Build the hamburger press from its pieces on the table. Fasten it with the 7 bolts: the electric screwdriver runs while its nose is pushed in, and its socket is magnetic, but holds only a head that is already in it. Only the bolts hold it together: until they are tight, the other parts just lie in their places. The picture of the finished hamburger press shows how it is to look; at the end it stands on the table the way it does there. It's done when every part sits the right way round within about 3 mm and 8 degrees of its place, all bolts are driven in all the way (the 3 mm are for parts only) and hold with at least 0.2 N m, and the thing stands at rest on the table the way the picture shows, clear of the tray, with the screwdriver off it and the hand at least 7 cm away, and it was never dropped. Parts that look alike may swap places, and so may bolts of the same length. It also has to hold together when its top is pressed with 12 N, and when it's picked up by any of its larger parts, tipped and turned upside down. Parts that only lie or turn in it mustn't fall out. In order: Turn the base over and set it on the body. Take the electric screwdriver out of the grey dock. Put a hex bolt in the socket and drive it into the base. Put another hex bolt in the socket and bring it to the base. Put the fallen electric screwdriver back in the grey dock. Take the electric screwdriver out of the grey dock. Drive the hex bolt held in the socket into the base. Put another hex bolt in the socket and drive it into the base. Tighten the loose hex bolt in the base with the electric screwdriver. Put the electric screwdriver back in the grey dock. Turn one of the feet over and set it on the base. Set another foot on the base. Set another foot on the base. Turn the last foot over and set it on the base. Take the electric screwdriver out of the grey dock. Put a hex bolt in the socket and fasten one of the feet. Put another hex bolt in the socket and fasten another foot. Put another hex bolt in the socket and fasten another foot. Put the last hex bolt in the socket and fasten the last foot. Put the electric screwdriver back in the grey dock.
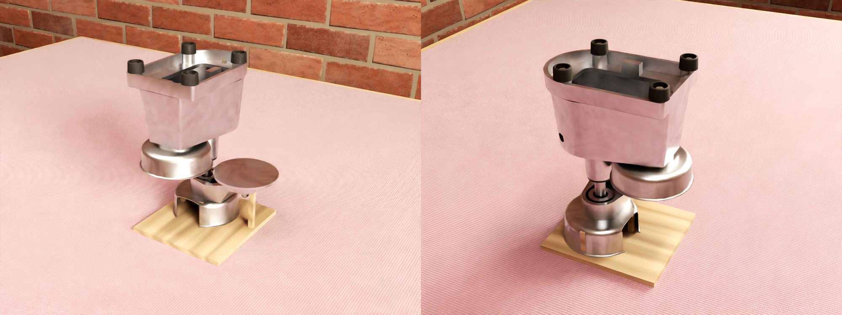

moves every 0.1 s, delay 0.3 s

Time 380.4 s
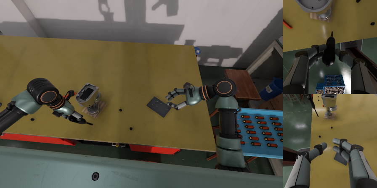C558 R534637325424564515519500598014t500484646i512515646m488515646e576629243 L417648311499600500595501468024t500521645i512483646m488478647e371592245

hold
Li500501499
hold
hold
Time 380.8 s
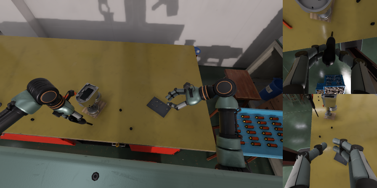C558 R534637325424564515519500598014t500484646i512515646m488515646e576629243 L417648311499600500595501468024t500521645i512483646m488478647e371592245

Li500501500
hold
hold
Lm500513496
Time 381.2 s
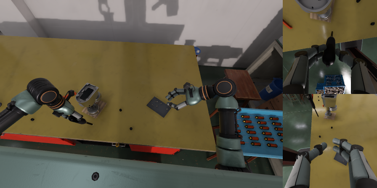C558 R534637325424564515519500598014t500484646i512515646m488515646e576629243 L417648311499600500595501468024t500521645i512483645m488478647e371592245

hold
hold
hold
hold
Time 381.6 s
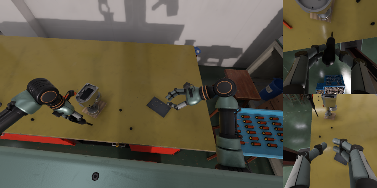C558 R534637325424564515519500598014t500484646i512515646m488515646e576629243 L417648311499600500595501468024t500521645i512483646m488478647e371592245

hold
hold
hold
hold
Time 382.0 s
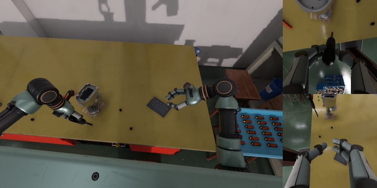C558 R534637325424564515519500598014t500484646i512515646m488515646e576629243 L417648311499600500595501468024t500521645i512483646m488478647e371592245

hold
hold
hold
hold
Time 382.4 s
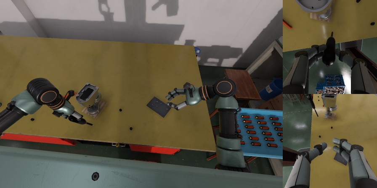C558 R534637325424564515519500598014t500484646i512515647m488515646e576629243 L417648311499600500595501468024t500521645i512483646m488478647e371592245

hold
hold
hold
hold
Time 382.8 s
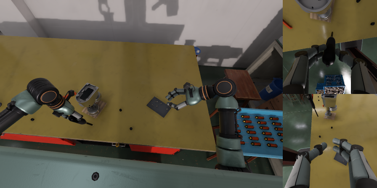C558 R534637325424564515519500598014t500484646i512515646m488515646e576629243 L417648311499600500595501468024t500521645i512483646m488478647e371592245

Li500500501
hold
hold
Li500501500
Li500501499
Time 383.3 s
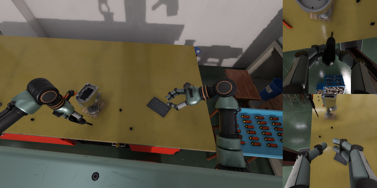C558 R534637325424564515519500598014t500484646i512515646m488515646e576629243 L417648311499600500595501468024t500521645i512483646m488478647e371592245

hold
hold
hold
hold
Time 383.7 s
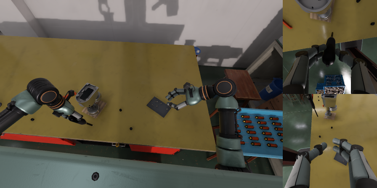C558 R534637325424564515519500598014t500484646i512515646m488515646e576629243 L417648311499600500595501468024t500521645i512483646m488478647e371592245

hold
hold
hold
hold
Lt500490496
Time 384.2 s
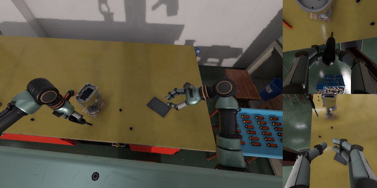C558 R534637325424564515519500598014t500484646i512515646m488515646e576629243 L417648311499600500595501468024t500521645i512483646m488478647e371592245

hold
hold
hold
hold
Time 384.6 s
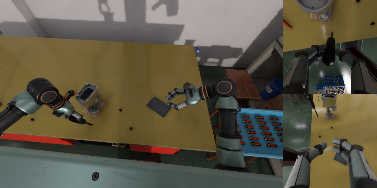C558 R534637325424564515519500598014t500484646i512515646m488515646e576629243 L417648311499600500595501468024t500521645i512483646m488478647e371592245

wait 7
Li500500501
B500502500
B500509500
Li500501500 B500521500
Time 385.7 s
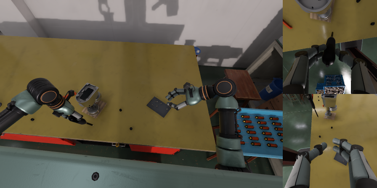C558 R534637325424564515519500598014t500484646i512515646m488515646e576629243 L417648311499600500595501468024t500521645i512483646m488478647e371592245

L498499499500500500500i500501499 B500534499
B501545499
B501553499
B501561500
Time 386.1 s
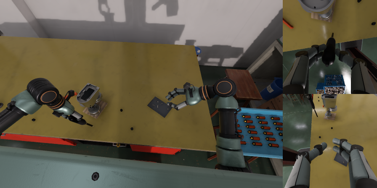C558 R533637325424563515519500598014t500484646i512515646m488515646e571629244 L416647311498600500595502468024t500521645i512483647m488478647e366592246

B500567499
B501568499
Lm500514495 B501567499
B501567499
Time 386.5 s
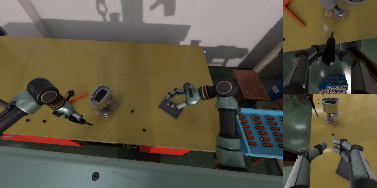C558 R533637325424564515519500598014t500484646i512515646m488515646e571629244 L417647311499600500595501468024t500521645i512483646m488478647e367592245

B501564499
B501557500
B500550500
B500538499
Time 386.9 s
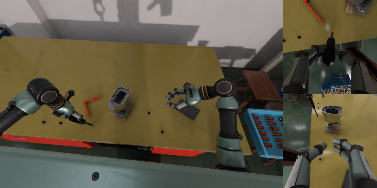C558 R534637325425564515519500598014t500484646i512515646m488515646e573629244 L417648311499600500595501468024t500521645i512483646m488478647e368592245

B500528499
B500515500
hold
hold
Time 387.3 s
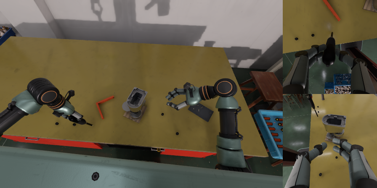C558 R535637325425564515519500598014t500484646i512515646m488515646e577629243 L418648311499600500595501468024t500521645i512483646m488478647e372593245

Li500500501
hold
hold
hold
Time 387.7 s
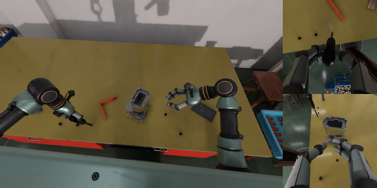C558 R534637325424564515519500598014t500484646i512515646m488515646e576629243 L418647311499600500595501468024t500521645i512483646m488478647e371593245

Li500501499
hold
hold
hold
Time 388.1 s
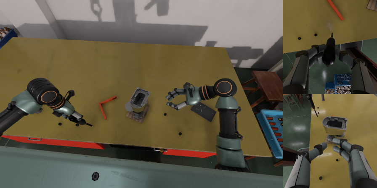C558 R534637325425564515519500598014t500484646i512515646m488515646e576629243 L417648311499600500595501468024t500521645i512483647m488478647e371592245

hold
hold
L500498499
L498498502
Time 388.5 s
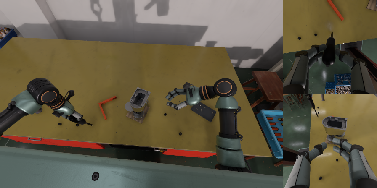C558 R534637325424564515519500598014t500484646i512515646m488515646e576629243 L417648311499600500595501468024t500521645i512483646m488478647e371592245

L495498505501501501500
L491498509501502502500
L488498512502503503500
L484497515502504503500
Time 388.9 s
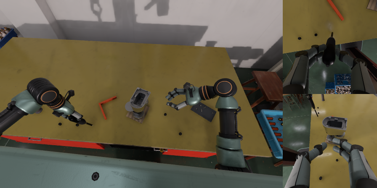C558 R534637325424564515519500598014t500484646i512515646m488515646e576629243 L416648312499600500595501468024t500521645i512483646m488478647e371592246

L482496516502504503500
L481496517502504504500
L481496517502505504500
L481495516502505504500
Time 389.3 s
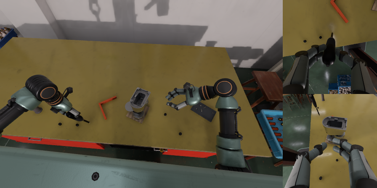C558 R534637325424564515519500598014t500484646i512515646m488515646e576629243 L411647317495600502593505464024t500521645i512483646m488478647e371592248

L481494515502504504500
L481493516502504504500
L480493516501504503500
L480493515501504503500
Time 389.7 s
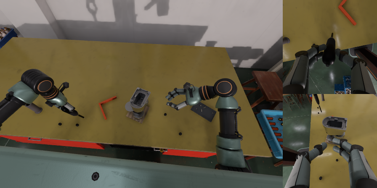C558 R534637325424564515519500598014t500484646i512515646m488515646e576629243 L403646325490599505590511458024t500521645i512483646m488479647e371592250

L479493514501504504500
L479493514501504504500
L479493514501505504500
L478492513500505504500
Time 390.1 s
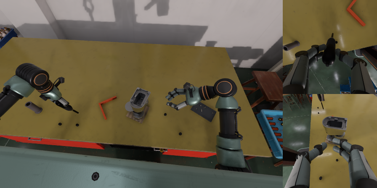C558 R534637325424564515519500598014t500484646i512515646m488515646e576629243 L394644332486599507587515453024t500521645i512483646m488479647e371592253

L478491512500504503500
L478491512500504503500
L478491511500505504500
L478492511500505504500
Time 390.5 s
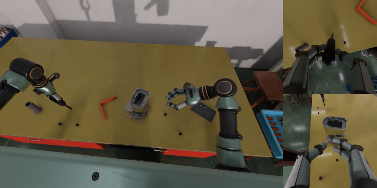C558 R534637325424564515519500598014t500484646i512515646m488515646e576629243 L385642338482598508583519448024t500521645i512483646m488479647e372591257

L478492511500504503500
L479491510499504503500
L478489509499505503500
L477490507499505503500
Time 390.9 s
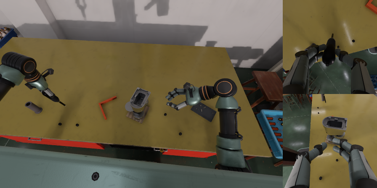C558 R534637325424564515519500598014t500484646i512515646m488515646e576629243 L376640343479597509578523442024t500521645i512483646m488479647e372591260

L476490506499505503500
L476490505498505503500
L475488504498505503500
L476489503498505502500t500490497
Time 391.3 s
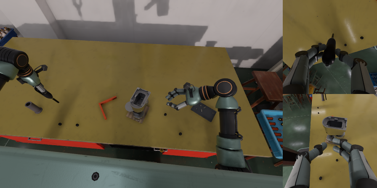C558 R534637325424564515519500598014t500484646i512515646m488515646e576629243 L366637348476597509574524437024t500521645i512483646m488479647e373590263

L476489503497505502500
L476489503497506502500
L475489502497506502500i500499500
L475489501497507501500
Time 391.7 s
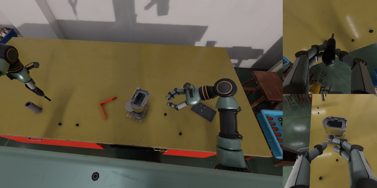C558 R534637324424564515519500598014t500484646i512515646m488515646e576629243 L355634350474596507568524431024t500521645i512483646m488479647e373589267

L475489499496507501500
L475488497496507500500t500491497i500505498m500512496
L476489496495508499500
L476489494495508499500t500490497
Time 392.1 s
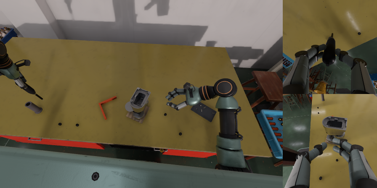C558 R534637324424564515519500598014t500484646i512515646m488515646e576629243 L345630351473596505561521423024t500521645i512482646m488479647e374587271

L478491494495509498500i500503499
L481492493496508498500
L486494494496507498500
L491495494497505499500i500502499
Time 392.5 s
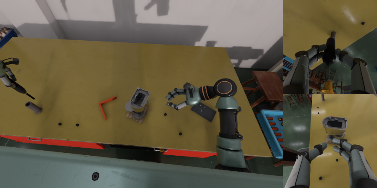C558 R534637324424564515519500598014t500484646i512515646m488515646e576629243 L333626350476597500551513415023t500522645i512484645m488479647e375584276

L496496496
L498496497
hold
hold
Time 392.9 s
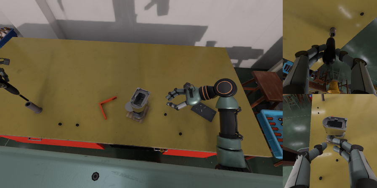C558 R534637324424564515519500598014t500484646i512515646m488515646e576629243 L329626348479598498545508411023t500521645i512484645m488479647e375582278

L502497498
hold
hold
hold
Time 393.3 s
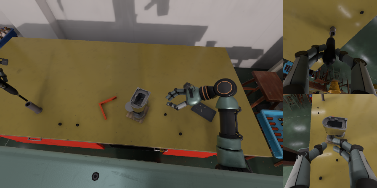C558 R534637324424564515519500598014t500484646i512515646m488515646e576629243 L328625348478598498545508411023t500521645i512484645m488479647e375582278

L502498498500501500500
hold
hold
L501497499i500502500m500513496
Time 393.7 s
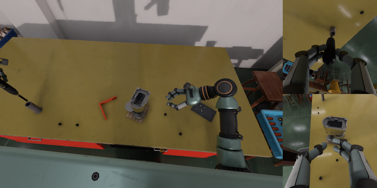C558 R534637324424564515519500598014t500484646i512515646m488515646e576629243 L328625348478598498545508411023t500521645i512484645m488479647e375582278

Lt500490496
hold
hold
hold
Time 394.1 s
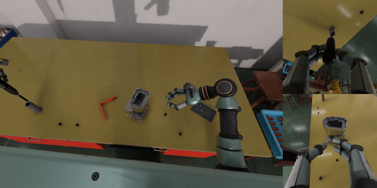C558 R534637324424564515519500598014t500484646i512515646m488515646e576629243 L328625348478598498544508410023t500521645i512484645m488479647e375582279

hold
hold
hold
hold
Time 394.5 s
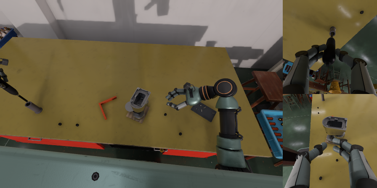C558 R534637324424564515519500598014t500484646i512515646m488515646e576629243 L328625348478598498544508410023t500521645i512484646m488478647e375582279

L501497498
L500497497
L498498497
L497499496500500499500
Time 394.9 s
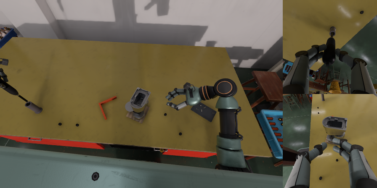C558 R534637324424564515519500598014t500484646i512515646m488515646e576629243 L328625348478598498544508410023t500521645i512484646m488478647e375582278

L497500496
L497500496500500499500
L497500496500500499500
L497500496
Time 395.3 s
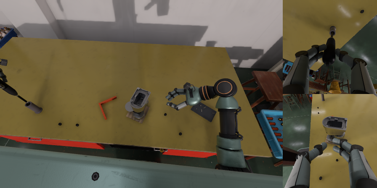C558 R534637324424564515519500598014t500484646i512515646m488515646e576629243 L327626347479598498544507411023t500521645i512484646m488478647e375581279

L497500496500500499500
hold
L500498498
hold
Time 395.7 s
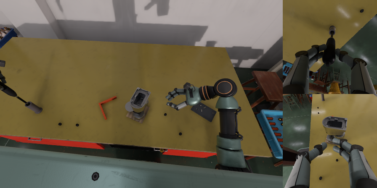C558 R534637324424564515519500598014t500484646i512515646m488515646e576629243 L325627347481598498544507411023t500521645i512484646m488478647e375580279

hold
hold
hold
hold
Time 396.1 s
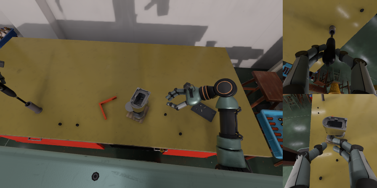C558 R534637324424564515519500598014t500484646i512515646m488515646e576629243 L324627346481598498544506411023t500521645i512484646m488478647e375580280

L501498498
L501500498
L502502498
L502503498
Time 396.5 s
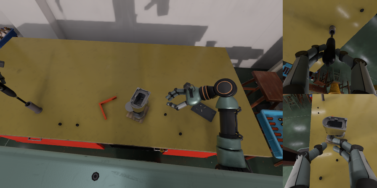C558 R534637324424564515519500598014t500484646i512515646m488515646e576629243 L324627346481598498544506411023t500521645i512484646m488478647e375580280

L502503498
L501504498
L501504498
L501503498
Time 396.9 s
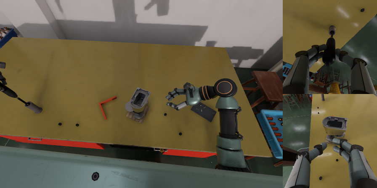C558 R534637324424564515519500598014t500484646i512515647m488515646e576629243 L324630346481598498544506410023t500521645i512484646m488478647e375581279

L501502498
L501503498
L502503498
L502503498
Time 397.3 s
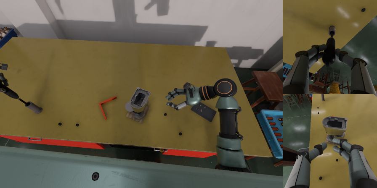C558 R534637324424564515519500598014t500484646i512515646m488515646e576629243 L324632346481598498544506411023t500521645i512484646m488478647e376582279

L502503499
L502503499
L502503499
L501504498
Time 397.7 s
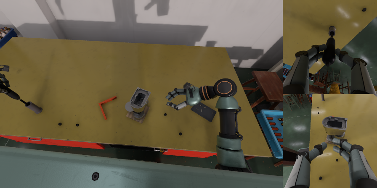C558 R534637324424564515519500598014t500484646i512515646m488515646e576629243 L324635346481598498544506411023t500521645i512484646m488478647e376582280

L501504498
L502503498
L502503499
L502503499
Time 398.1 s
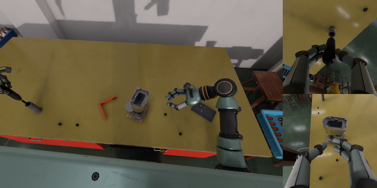C558 R534637324424564515519500598014t500484646i512515646m488515646e576629243 L324637346481598498544506411023t500521645i512484646m488478647e377583280

L501503499
L501503498
L502503498
L502503498
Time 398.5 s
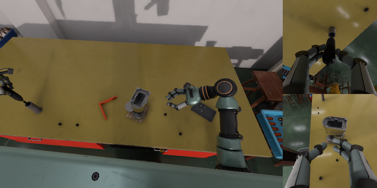C558 R534637324424564515519500598014t500484646i512515646m488515646e576629243 L324640346481598498544506411023t500521645i512484646m488478647e377584280

L502503498
L501503498
L501503498
L501503499
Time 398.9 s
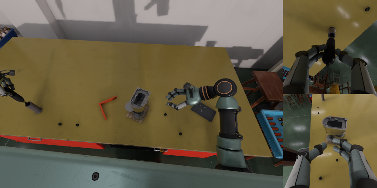C558 R534637324424564515519500598014t500484646i512515646m488515646e576629243 L324642346481598498544506411023t500521645i512484646m488478647e378585280

L502503499
L502503498
L501503498
L501503498
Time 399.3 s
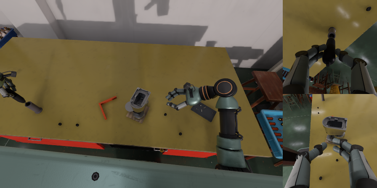C558 R534637324424564515519500598014t500484646i512515646m488515646e576629243 L324645346482598498544506410023t500521645i512484646m488478647e378585281

L501503498
L501503498
L501503498
L501503499
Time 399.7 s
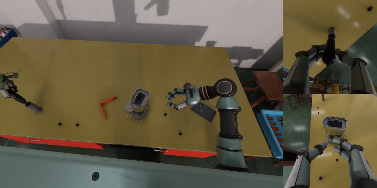C558 R534637324424564515519500598014t500484646i512515646m488515646e576629243 L324647346481598498544506411023t500521645i512484646m488478647e379586281

L502503498
L502503499
L501503498
L501503498
